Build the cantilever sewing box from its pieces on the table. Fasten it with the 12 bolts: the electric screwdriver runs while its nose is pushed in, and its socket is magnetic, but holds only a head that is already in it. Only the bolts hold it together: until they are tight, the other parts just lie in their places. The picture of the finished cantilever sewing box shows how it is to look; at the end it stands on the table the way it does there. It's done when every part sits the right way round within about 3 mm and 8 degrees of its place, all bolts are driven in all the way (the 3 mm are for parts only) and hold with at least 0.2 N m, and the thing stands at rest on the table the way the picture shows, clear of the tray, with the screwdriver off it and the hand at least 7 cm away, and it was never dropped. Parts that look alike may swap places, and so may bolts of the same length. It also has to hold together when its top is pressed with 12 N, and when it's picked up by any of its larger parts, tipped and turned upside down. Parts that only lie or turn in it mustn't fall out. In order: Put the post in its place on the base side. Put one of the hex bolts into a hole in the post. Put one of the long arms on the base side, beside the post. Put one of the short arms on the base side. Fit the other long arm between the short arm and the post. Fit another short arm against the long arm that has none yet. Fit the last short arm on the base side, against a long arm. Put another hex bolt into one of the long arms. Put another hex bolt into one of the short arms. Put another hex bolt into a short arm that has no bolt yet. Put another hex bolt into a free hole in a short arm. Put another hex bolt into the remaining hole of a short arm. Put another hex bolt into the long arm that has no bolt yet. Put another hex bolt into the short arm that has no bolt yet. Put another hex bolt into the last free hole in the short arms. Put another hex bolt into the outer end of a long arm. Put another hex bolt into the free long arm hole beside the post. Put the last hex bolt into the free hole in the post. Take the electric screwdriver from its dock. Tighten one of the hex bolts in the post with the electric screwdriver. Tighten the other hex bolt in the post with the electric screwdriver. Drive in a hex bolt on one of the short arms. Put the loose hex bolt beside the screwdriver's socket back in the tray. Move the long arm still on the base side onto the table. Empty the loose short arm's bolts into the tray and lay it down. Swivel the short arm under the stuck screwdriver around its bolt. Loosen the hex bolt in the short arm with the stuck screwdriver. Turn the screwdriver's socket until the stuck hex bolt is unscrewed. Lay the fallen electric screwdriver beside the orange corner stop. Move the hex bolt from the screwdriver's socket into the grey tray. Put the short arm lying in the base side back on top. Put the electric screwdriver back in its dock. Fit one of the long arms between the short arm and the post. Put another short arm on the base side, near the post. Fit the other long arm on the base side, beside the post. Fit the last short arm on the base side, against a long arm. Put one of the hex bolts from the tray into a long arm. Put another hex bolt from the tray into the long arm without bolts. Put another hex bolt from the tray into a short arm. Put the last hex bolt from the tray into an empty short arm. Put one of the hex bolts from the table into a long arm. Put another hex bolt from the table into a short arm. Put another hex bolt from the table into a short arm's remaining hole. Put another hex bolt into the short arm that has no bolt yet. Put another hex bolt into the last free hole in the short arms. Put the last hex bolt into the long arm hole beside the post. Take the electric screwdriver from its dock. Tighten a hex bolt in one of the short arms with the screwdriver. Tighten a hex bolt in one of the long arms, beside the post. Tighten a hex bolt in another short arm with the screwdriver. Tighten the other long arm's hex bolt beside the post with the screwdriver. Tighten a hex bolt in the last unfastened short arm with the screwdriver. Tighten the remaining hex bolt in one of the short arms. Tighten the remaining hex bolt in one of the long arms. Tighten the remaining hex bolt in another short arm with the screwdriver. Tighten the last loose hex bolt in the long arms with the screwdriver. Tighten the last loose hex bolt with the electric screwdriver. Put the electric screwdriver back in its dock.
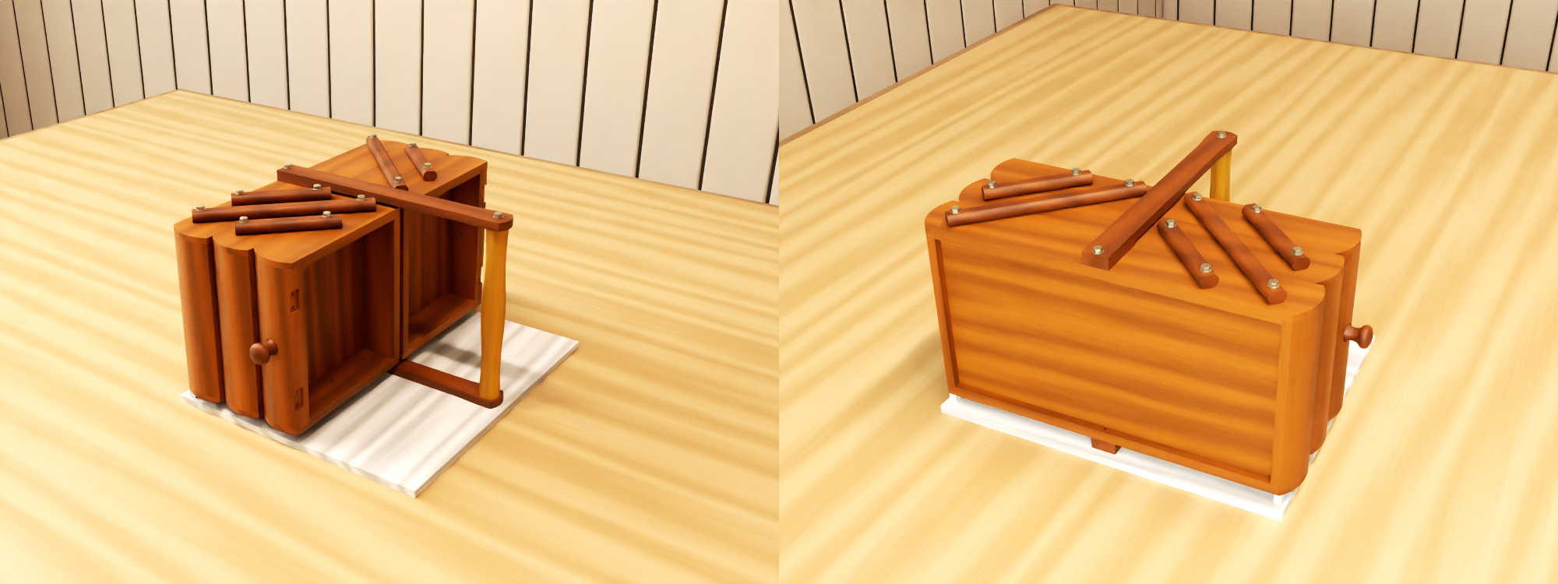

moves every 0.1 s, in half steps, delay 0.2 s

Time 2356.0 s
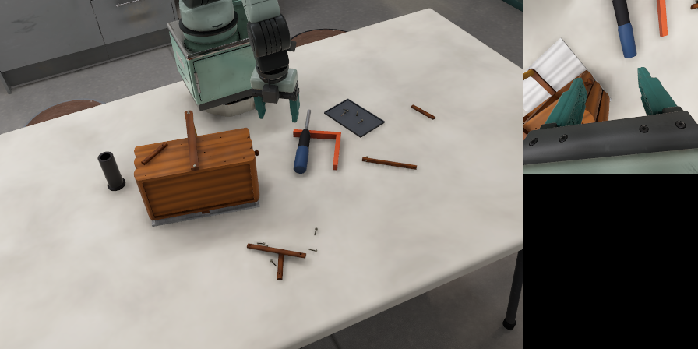C544 R499687491503599511597500476070e479561524

R538542541489492502500
R522530523493496501500
R511524515497498500500
R505514506
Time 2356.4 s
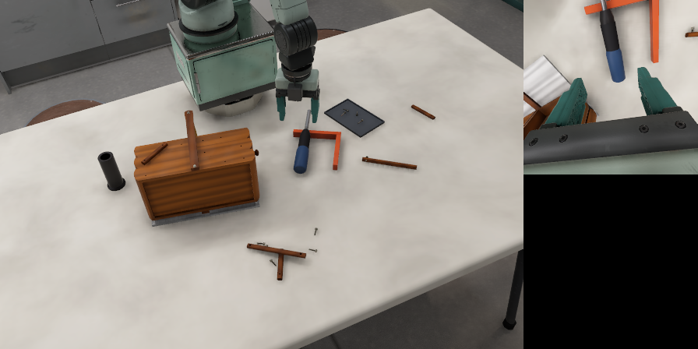C544 R509698501500600502598500482070e490565526

hold
hold
hold
hold
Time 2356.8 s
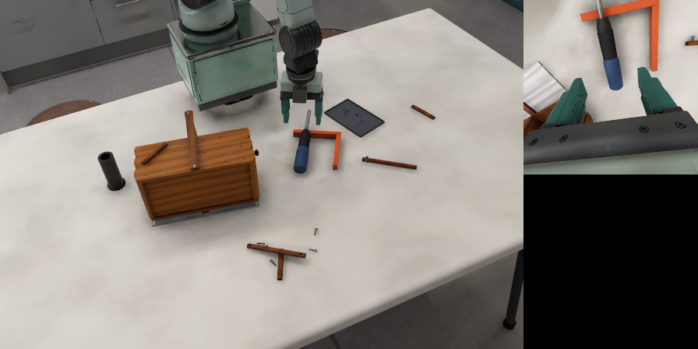C544 R510700502500600501598500482070e491566526

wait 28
R500504500507500499500
R500510500517500498486
R499518499533500494500
R499524499546500490500
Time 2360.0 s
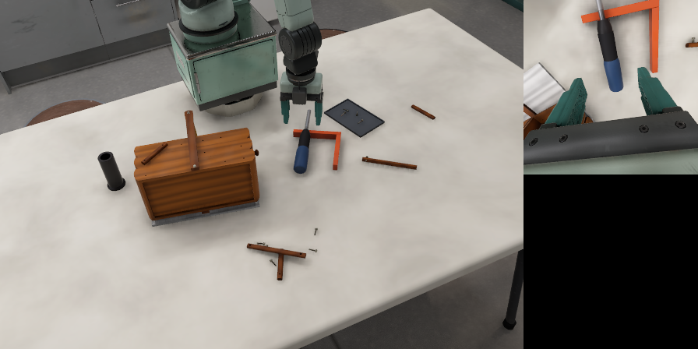C544 R510701502501600507598500482065e489567522

R500526497554498488500
R500528497560498488500
R500526497560500488500
R499524496557500488500
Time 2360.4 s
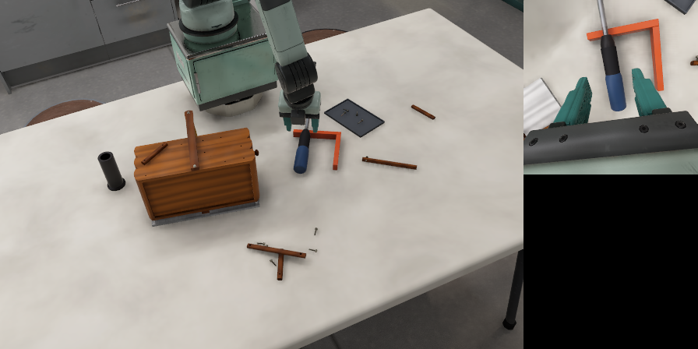C544 R510707501507589545599500483056e479581501

R499524496547500492500
R497524497536500494500
R499524499521500496500
R500522500
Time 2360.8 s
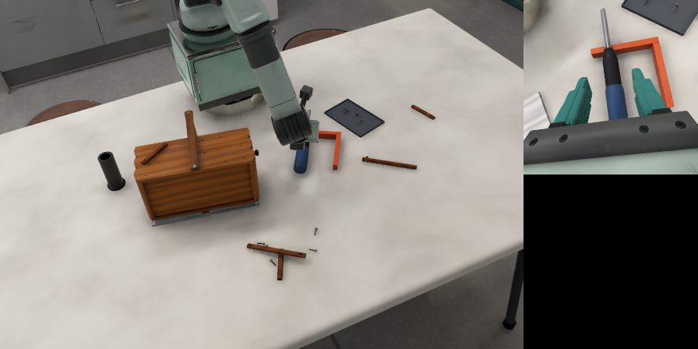C544 R509712500512567573599500483056e474602487

R500516500
R500506500500500500500
hold
R500500500
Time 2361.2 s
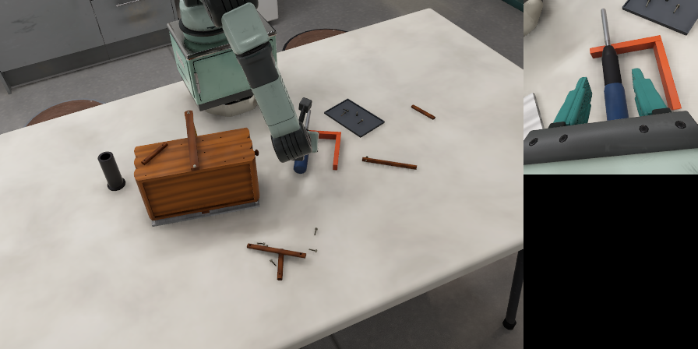C544 R509715500513564576599500483056e474607486

hold
R500502500
R500512500
R500522500
R500528500
R499528501
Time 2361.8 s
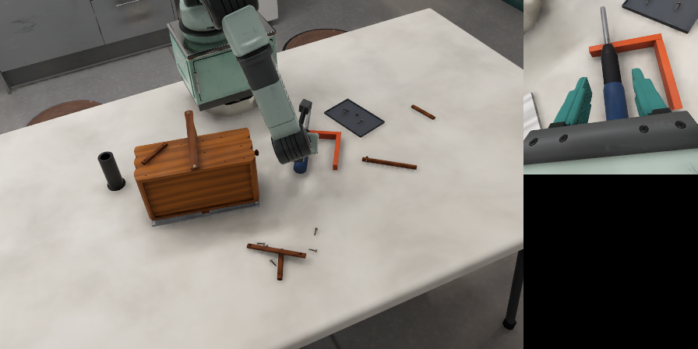C544 R509718500513564576599500483056e475609485

R499528501
R500528500
R500520500
R500514500
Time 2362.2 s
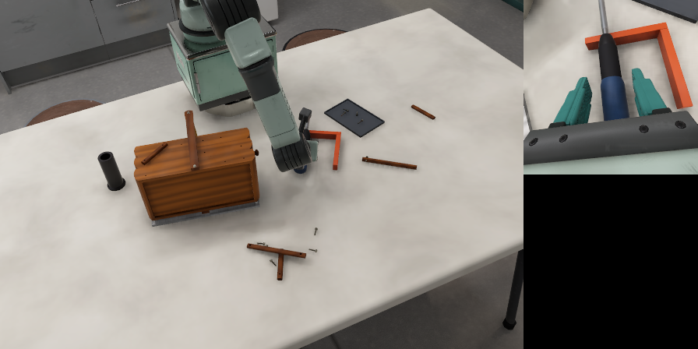C544 R509724500513564576599500483056e475614484

R500510500
R500508500500500500481
hold
hold
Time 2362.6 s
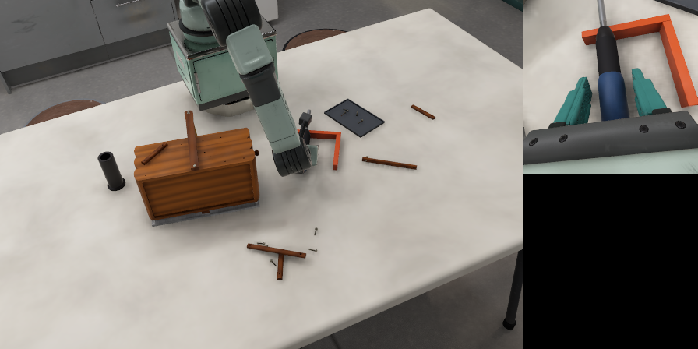C544 R509726500513564576599500483056e476616484

hold
hold
hold
R500500500500500500490
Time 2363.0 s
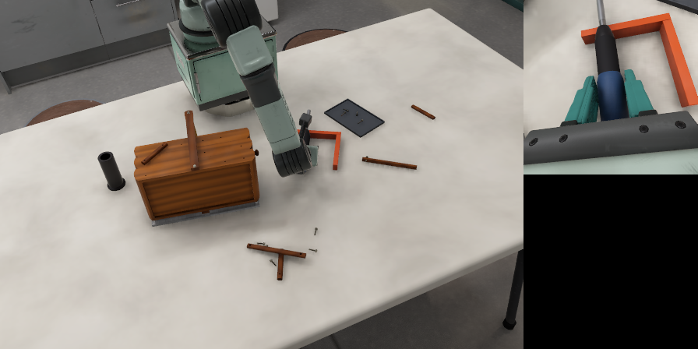C544 R509726500513564576599500483038e476616484

R500500500500500500490
R500500500500500500490
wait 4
Re508498503
hold
hold
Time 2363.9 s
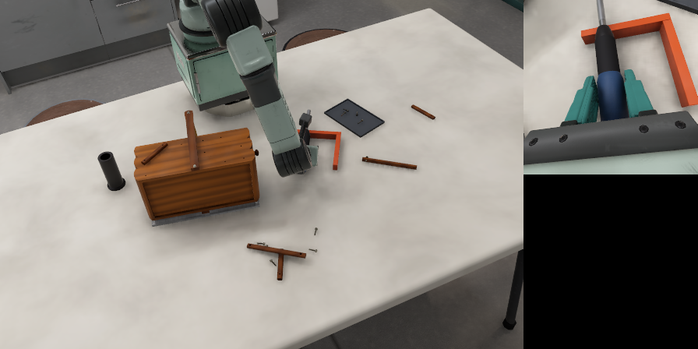C544 R509726500513564576599500483037e476616484

hold
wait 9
R500490500
R499474501
R500458500
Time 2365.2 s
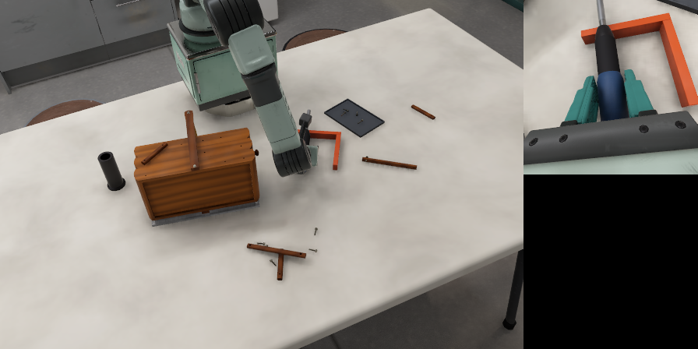C544 R509726500513564576599500483037e477615484

R500448500
R501444499
R500444500
R500442500
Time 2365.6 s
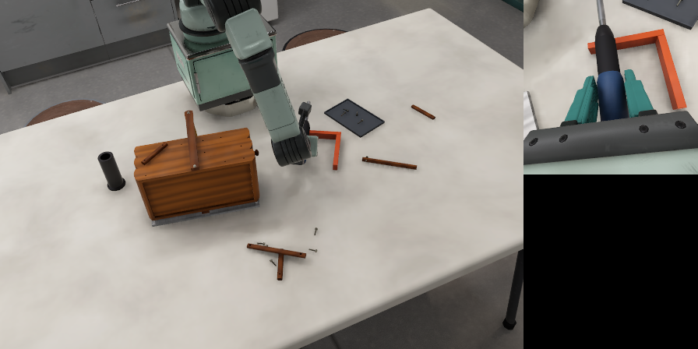C544 R509716500513565575599500483038e476606486

R499444499
R500446497
R501446499
R500446500
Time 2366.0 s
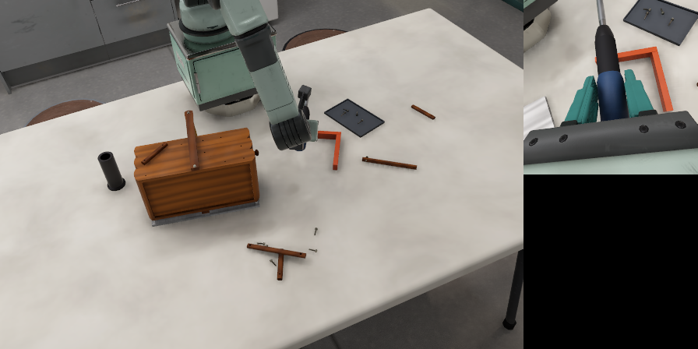C544 R509704500513565575599500483038e474597490

R500444500
R499444499
R499446499500500500500
R496450496497498500500
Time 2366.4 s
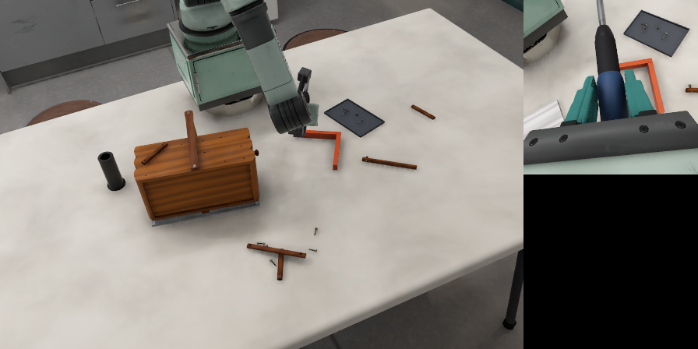C544 R509692500513565575599500483038e472588494

R490450490496496501500
R479448481491494503500
R466448472486490502500
R449450460479484501500
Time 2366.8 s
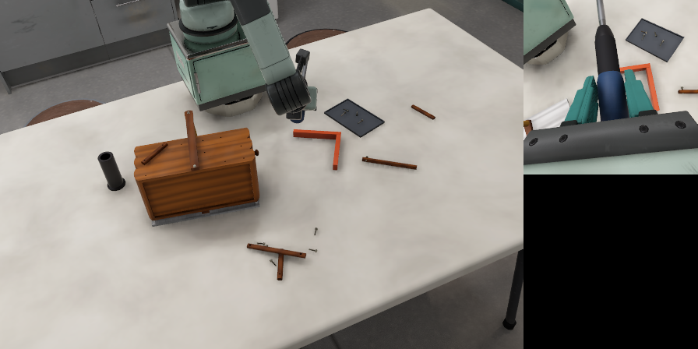C544 R507681498510568572599500486038e471579500

R432452448472480502500
R421458445469478502500
R414462443467476500500
R413466448469478499500
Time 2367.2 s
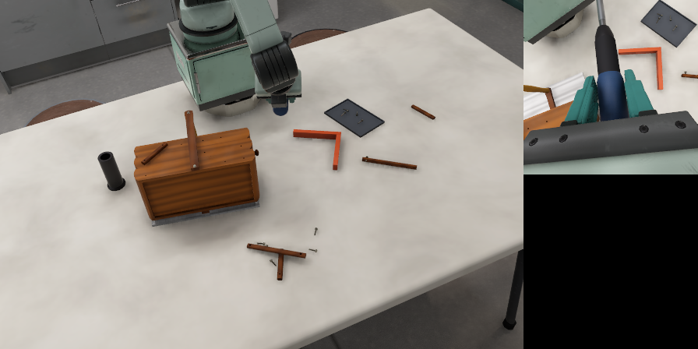C544 R493670487500582557600499501037e466568508

R410464450468480497500
R408462457469480496500
R405460463472480496500
R405462469473480495500
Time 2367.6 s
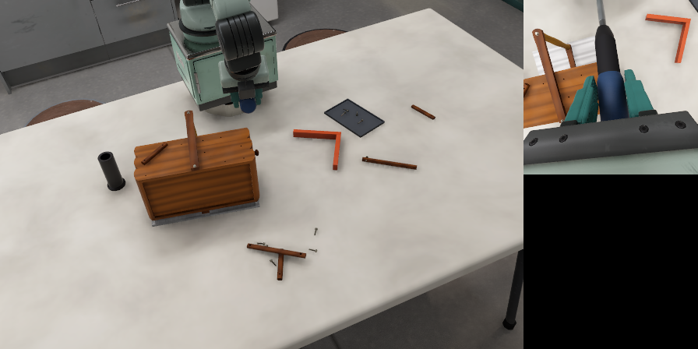C544 R473663476495593535599499517037e458559518

R405464474472480493500
R402470480473480492500
R401478485473480492500
R397486489472480491500
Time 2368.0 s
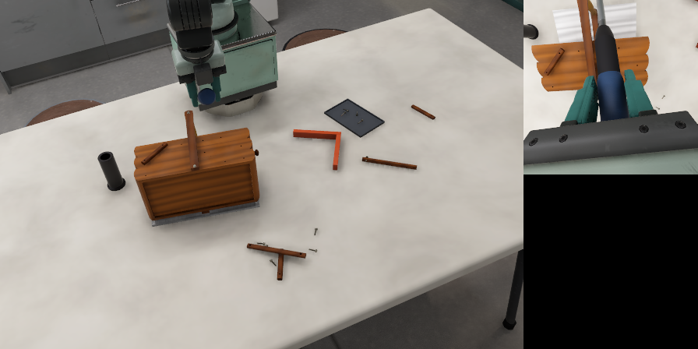C544 R452656470496599514595499532037e449552529

R400492495472480488500
R400496501471480486500
R401496505471478486500
R402498512472476485500
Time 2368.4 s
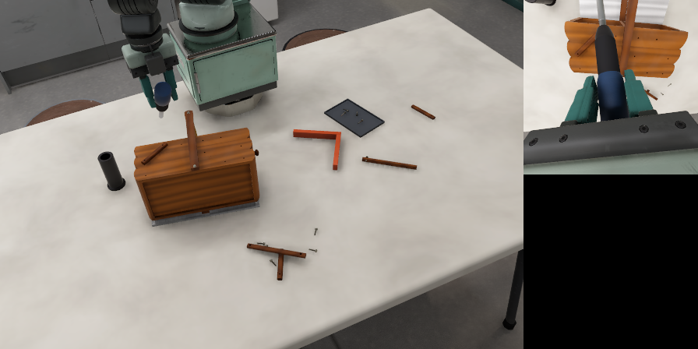C544 R430654468505600492589499546037e441549539

R405500518472476482500
R404500524471474478500
R408498531470474476500
R415496535470474476500
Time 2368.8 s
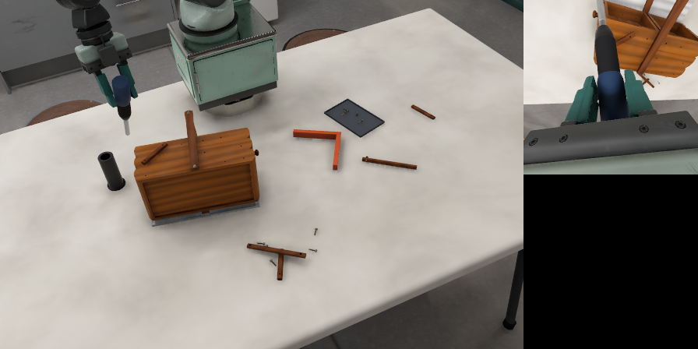C544 R411654471520595475580499559037e432549543

R419498540470472474500e406532519
R429500536474474475500
R445504529480478478500
R462510521486484485500
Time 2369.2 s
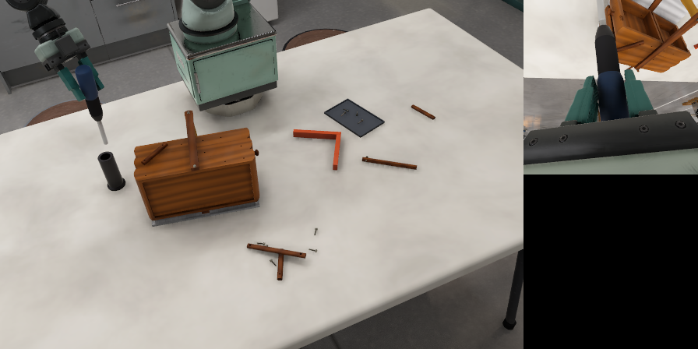C544 R391654479546579461565500576037e409556547

R486518508495494494500
R499516501
hold
R500500500
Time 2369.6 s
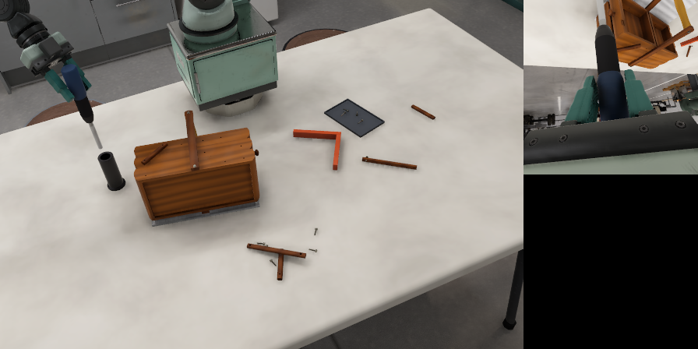C544 R386657482554574459560500580037e401561547

hold
R500498500499500499500
hold
hold
hold
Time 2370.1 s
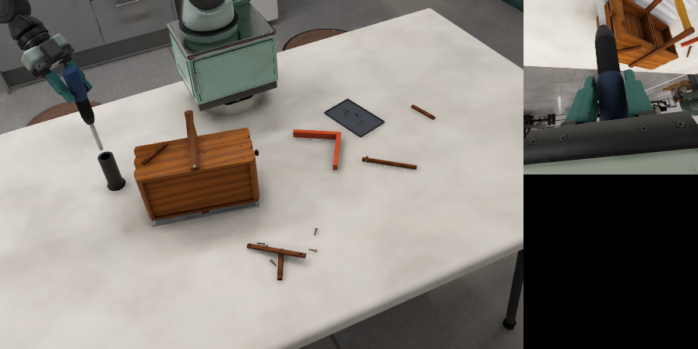C544 R386657482554573459560500580037e401561547

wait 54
R500502500
R499506501
R500508503
R500510503500500497500
R500510503
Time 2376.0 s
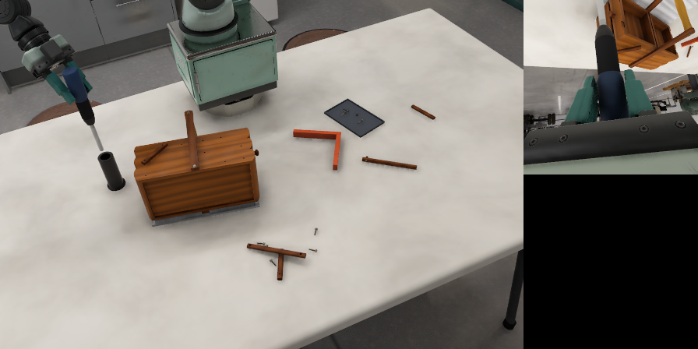C544 R386658482554573459560500580037e400562547

R500508503499500499500
R500508503
R499508501
R499508501
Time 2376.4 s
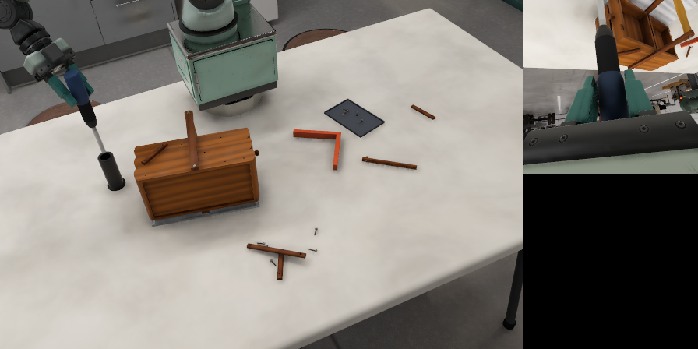C544 R386661483555572459560500580037e398563547

R499510501
R500510500
R500508500
R500508500
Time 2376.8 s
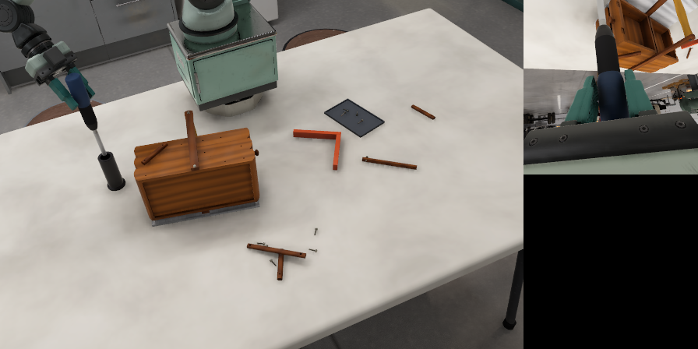C544 R386663483555572459560500580037e397564546

R500510500
R500508500
R500508500
R499508501
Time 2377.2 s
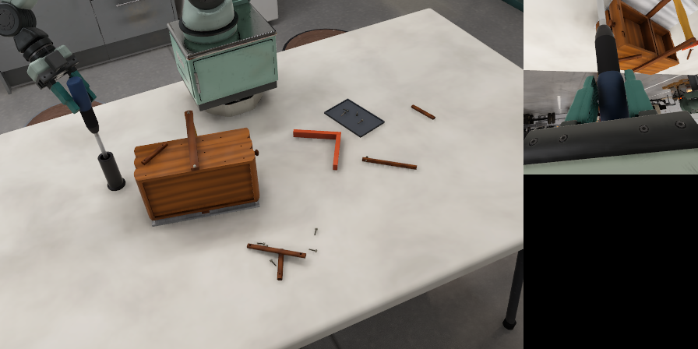C544 R386665483555572459560500580037e396565546

R499510501
R500510500
R500510500
R500508500
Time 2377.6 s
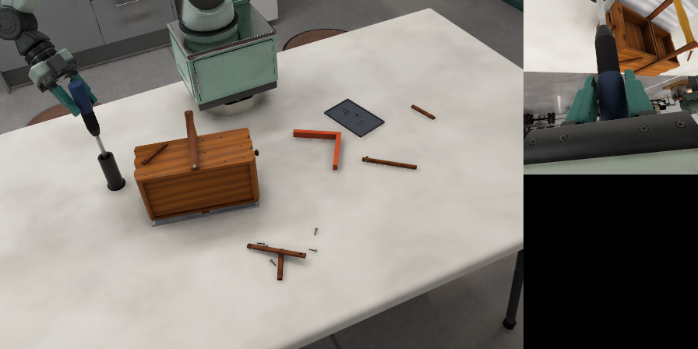C544 R386668483555572459560500580037e394566546

R500508500
R500508500
R500510500
R500510500
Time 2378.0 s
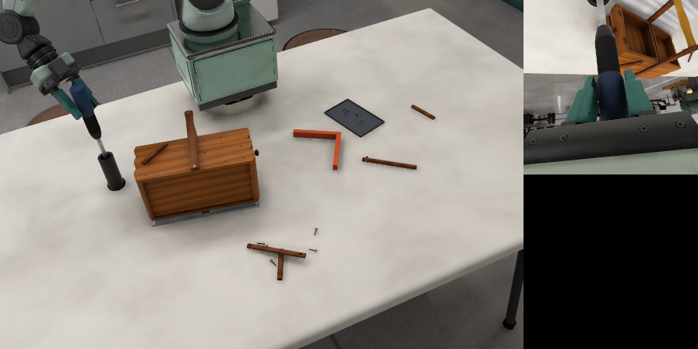C544 R386670483555572459560500580037e394567545

R500508500
R499504501
hold
hold
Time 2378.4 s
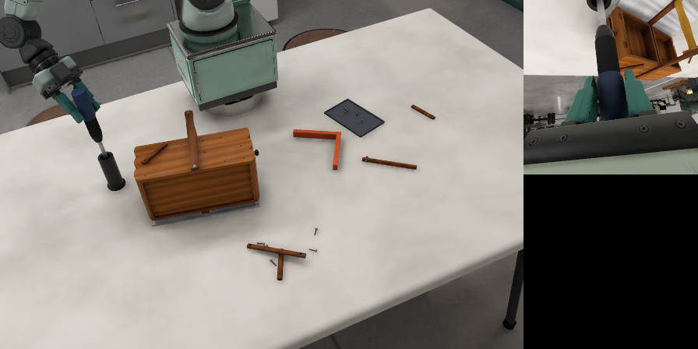C544 R386672483555572459560500580037e392568545

R500498500
hold
R500500500
R500506500
R500514500
R500518500
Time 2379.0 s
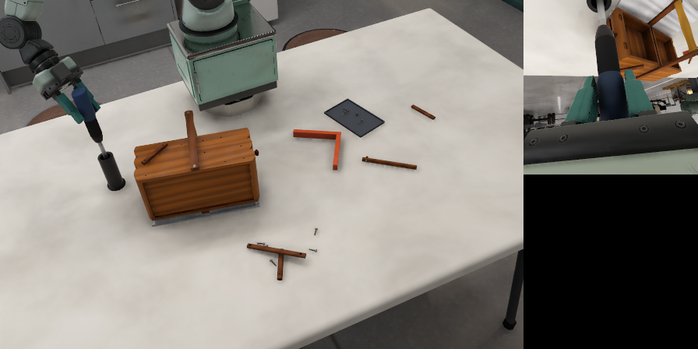C544 R386673483555572459560500580037e392569545

R500520500
R500520500
R500520500
R500518500
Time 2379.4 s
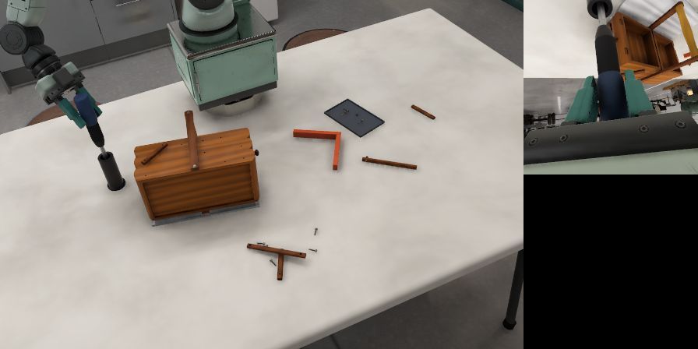C544 R386677483555572459560500580037e389571544

R500518500
R500518500
R499516501
hold
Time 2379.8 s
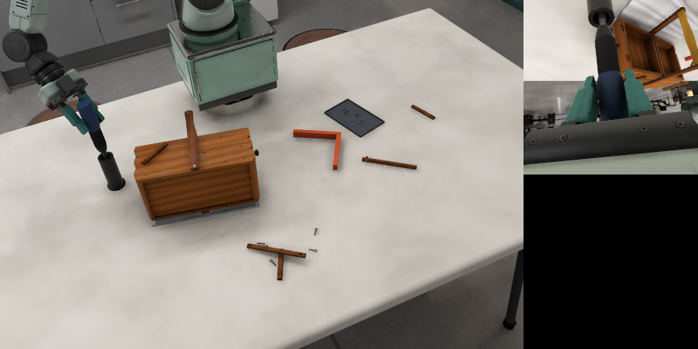C544 R386682483555572459560500580037e387574543

R500500500
hold
hold
Re491504514
R499500501
